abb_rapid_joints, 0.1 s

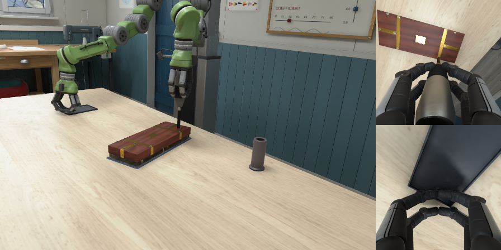R joints -19 42 16 24 24 -88 -84, 654 -4 6, 13 2 -99, -63 77 -7, 0, tips 18 -7 130, 18 7 131, -18 6 130, -18 -7 130. L joints 45 13 78 14 49 -131 34, 451 556 184, 2 -1 -100, -85 -52 -1, 11, tips 19 13 144, 18 -14 145, -18 -12 143, -18 12 144. Torso joints 697. Base. Camera 1109 1362 423, -62 -72 -32, -76 64 5
T_ROB_R: MoveAbsJ [-19.1,41.7,16.0,23.7,24.2,-87.8,-84.2], vmax, fine, tool0;
T_ROB_R: g_MoveTo 0.0;
T_ROB_R: Set_thumb [18.4,-7.0,130.3];
T_ROB_R: Set_index [18.4,6.6,130.5];
T_ROB_R: Set_middle [-18.4,5.9,130.1];
T_ROB_R: Set_ring [-18.4,-6.9,130.1];
T_ROB_L: MoveAbsJ [44.8,12.6,78.1,13.7,48.9,-130.8,34.2], vmax, fine, tool0;
T_ROB_L: g_MoveTo 11.1;
T_ROB_L: Set_thumb [18.9,13.1,144.4];
T_ROB_L: Set_index [18.4,-14.0,144.6];
T_ROB_L: Set_middle [-18.4,-11.8,143.5];
T_ROB_L: Set_ring [-18.4,11.6,143.7];
Set_torso [697.0];
Set_base [0.0,0.0,0.0];

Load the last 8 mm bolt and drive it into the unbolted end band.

T_ROB_R: MoveAbsJ [-19.0,39.7,18.4,24.5,25.6,-89.4,-81.8], vmax, fine, tool0;
T_ROB_R: Set_thumb [18.4,-5.3,129.3];
T_ROB_R: Set_index [18.4,3.4,128.9];
T_ROB_R: Set_middle [-18.4,3.1,128.8];
T_ROB_R: Set_ring [-18.4,-4.4,128.8];
T_ROB_L: MoveAbsJ [44.6,10.4,79.7,15.5,57.0,-136.1,38.2], vmax, fine, tool0;
T_ROB_L: g_MoveTo 0.4;
T_ROB_L: Set_thumb [16.0,-3.9,136.5];
T_ROB_L: Set_index [26.4,11.9,130.6];
T_ROB_L: Set_middle [-10.4,9.9,132.6];
T_ROB_L: Set_ring [-10.4,-12.3,129.8];
Set_torso [708.2];
Set_base [0.0,-0.1,0.0];
